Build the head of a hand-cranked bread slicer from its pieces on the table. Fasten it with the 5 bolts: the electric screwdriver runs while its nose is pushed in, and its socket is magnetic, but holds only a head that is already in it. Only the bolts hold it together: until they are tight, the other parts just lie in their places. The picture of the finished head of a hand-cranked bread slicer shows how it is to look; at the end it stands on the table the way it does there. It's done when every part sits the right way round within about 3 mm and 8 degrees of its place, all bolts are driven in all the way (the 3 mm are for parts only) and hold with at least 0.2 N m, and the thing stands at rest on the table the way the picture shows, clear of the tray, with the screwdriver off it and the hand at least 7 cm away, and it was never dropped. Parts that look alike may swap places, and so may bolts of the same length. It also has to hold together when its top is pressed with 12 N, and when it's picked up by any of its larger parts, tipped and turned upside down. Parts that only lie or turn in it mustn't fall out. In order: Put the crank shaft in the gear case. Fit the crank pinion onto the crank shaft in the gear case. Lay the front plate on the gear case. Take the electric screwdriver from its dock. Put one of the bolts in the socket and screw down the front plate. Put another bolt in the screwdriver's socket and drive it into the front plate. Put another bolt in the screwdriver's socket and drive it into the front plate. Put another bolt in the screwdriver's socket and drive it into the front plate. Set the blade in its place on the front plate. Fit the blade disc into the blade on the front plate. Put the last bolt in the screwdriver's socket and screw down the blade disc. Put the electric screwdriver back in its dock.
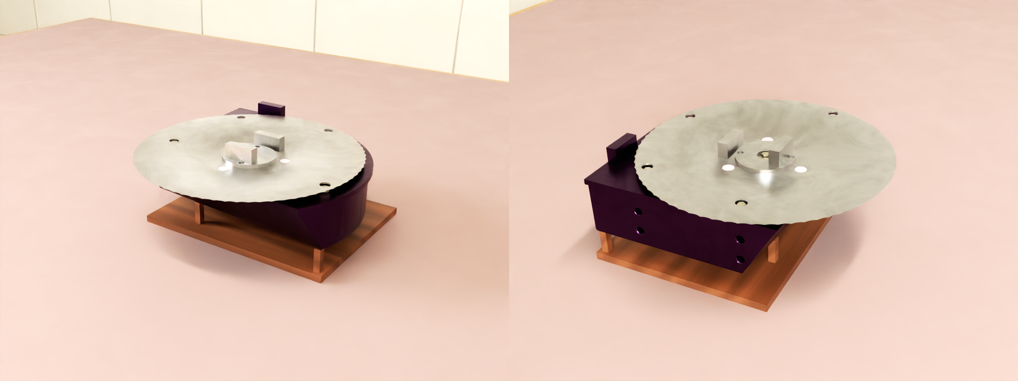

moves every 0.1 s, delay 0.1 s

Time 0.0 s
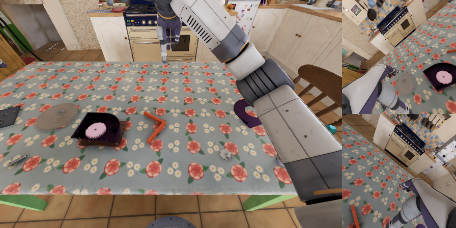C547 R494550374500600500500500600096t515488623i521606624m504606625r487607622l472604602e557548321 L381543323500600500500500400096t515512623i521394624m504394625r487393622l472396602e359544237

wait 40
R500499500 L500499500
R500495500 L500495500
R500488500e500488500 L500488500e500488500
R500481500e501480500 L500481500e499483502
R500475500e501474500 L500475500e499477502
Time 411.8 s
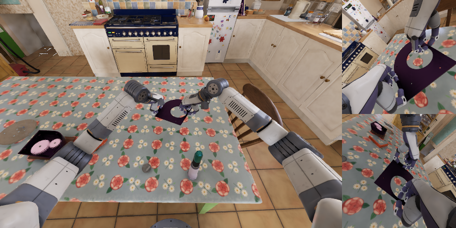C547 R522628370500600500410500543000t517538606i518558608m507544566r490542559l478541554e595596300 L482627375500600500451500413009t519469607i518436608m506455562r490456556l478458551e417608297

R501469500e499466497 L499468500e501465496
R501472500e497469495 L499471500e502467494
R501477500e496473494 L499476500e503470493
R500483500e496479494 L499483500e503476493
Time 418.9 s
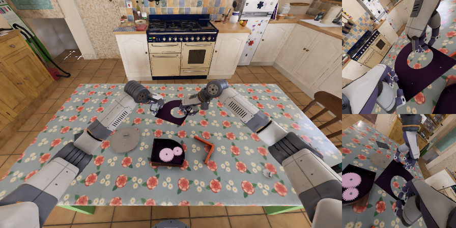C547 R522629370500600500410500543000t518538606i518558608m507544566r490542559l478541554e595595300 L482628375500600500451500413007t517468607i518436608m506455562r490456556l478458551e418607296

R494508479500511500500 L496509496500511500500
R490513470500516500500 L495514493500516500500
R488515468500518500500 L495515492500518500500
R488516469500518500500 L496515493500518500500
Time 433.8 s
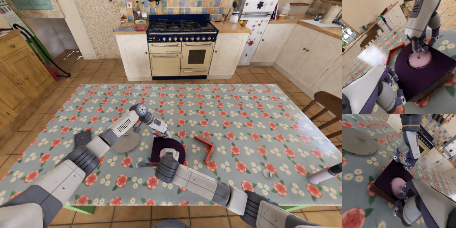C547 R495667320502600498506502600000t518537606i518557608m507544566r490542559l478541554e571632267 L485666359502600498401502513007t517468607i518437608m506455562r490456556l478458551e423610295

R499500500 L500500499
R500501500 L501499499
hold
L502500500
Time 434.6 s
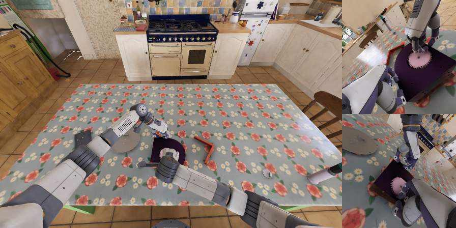C547 R495667320502600498506502600000t518537606i518557608m507544566r490542559l478541554e571632267 L485667359502600498401502514008t517469607i518437608m506455562r490456556l478458551e423610296

L500501500
hold
R500502500
hold
L501502500
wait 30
Li503515492
hold
hold
hold
hold
hold
hold
hold
hold
hold
hold
hold
hold
hold
hold
hold
hold
hold
hold
hold
Rt500503499 Lt502485493i503513493
Rt500501500i500498499 Lt501493497i501506497
R500501500t500499500i500501500 L500502499t500501500i499500500
Rt500497500i500503500 Lt499503500i499497500
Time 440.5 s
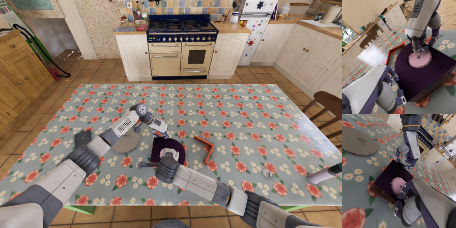C547 R495667320501600499506501600000t518537606i518556608m507544566r490542559l478541554e571632267 L485667359502600498401502513008t518469607i518437608m506455562r490456556l478458551e423610296

R500500500t500495501i499505500 L500501500t499505500i499495500
R500499500t500493501i499509500m500500502r500499502l500499502 L500499500t500509501i499491500m500501504r500502503l500501503
R500498500i499509500m500499505r500499504l500499504 L500497501t500508501m500502507r500501505l500502505
R499494500t500497500i499504500m500500506r500499505 L500493501t500504500m500501509r500501506l501503506
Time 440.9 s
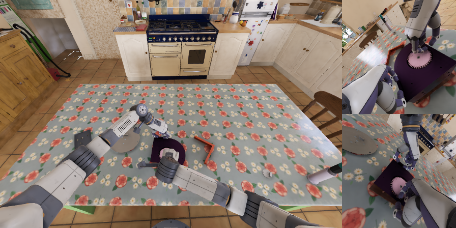C547 R495667320502600498506501600005t517532607i518561608m507544567r490542560l478540554e571632267 L485667359502600498401502513015t516474607i517432608m506455563r490457556l478458552e423610295

R499489500m500500505r500499504l501499503 L499488501r500501506l500502505
R500486498i500498500 L498484502m500500505r500501505l500501503
R501484495m500500502r500500502l500500502 L497484504m500500503r500501504l500500502
R502481491i500499500r500500501l500500501e500499504 L496482508r500501502
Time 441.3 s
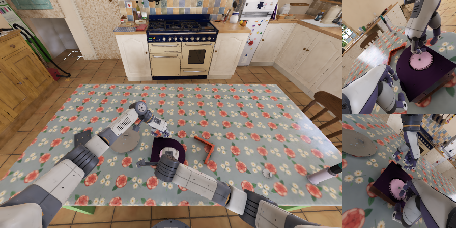C547 R495663320502600498506502600010t517530607i517565608m507544573r490540565l479539558e570631267 L485663359502600498401502513021t517478607i517428608m506457572r490459564l479461558e422609296

R502477488 L496479511
R502479488 L496479512
R500484490 L498484509
R500491494 L499491506
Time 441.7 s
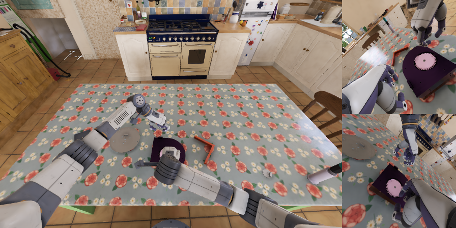C547 R496654315501600499506501600010t518529607i518564608m507544574r490540566l479539560e570631268 L483654363502600498401502513021t516478607i517428608m506457574r490460566l479461559e421605299

hold
hold
L500500500
hold
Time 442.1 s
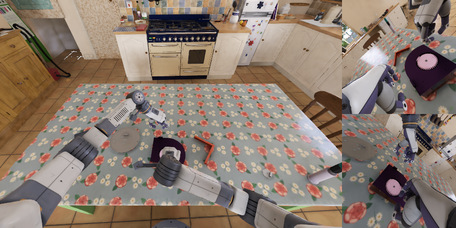C547 R496652314502600498506502600010t518529607i518564608m507544574r490540566l479539559e570631268 L483652365502600498401502513021t516478607i517428608m506457574r490460566l479461559e422604300

hold
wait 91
L498499499500499500500
L490493498500493500500
L478487496500486500500
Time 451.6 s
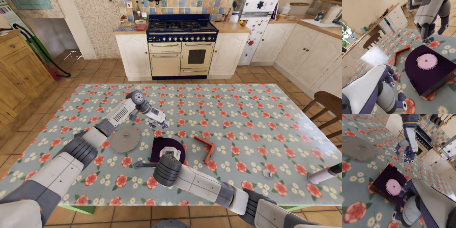C547 R496652314502600498506502600010t518529607i518564608m507544574r490540566l479539560e569631268 L482651364502600498401502512021t516478607i517428608m506457574r490460566l479461559e421604300

L465482493500479500500
L456478491500474501500e451500471
L451474489500471501500
L451472488500471500500
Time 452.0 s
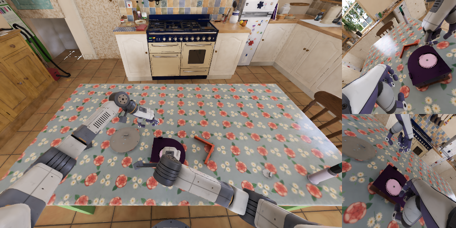C547 R496652314502600498506502600010t518529607i518564608m507544574r490540566l479539559e570631268 L467643361501600499402501479021t516478607i517428608m506457574r490460566l479461559e406606291

L450473487500470500500
L449474487500470500500
L451475486500470500500
L450474485500470500500
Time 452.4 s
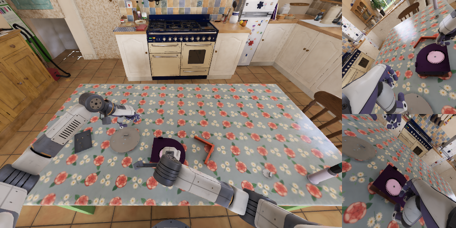C547 R496652314502600498506502600010t518529607i518564608m507544574r490540566l479539560e570631268 L445632356501600500420501439021t516478607i517428608m506457574r490460566l479461559e387602276

L452474486499470501500
L452473488499470501500
L452474489499470500500
R500500500 L452476489499471500500
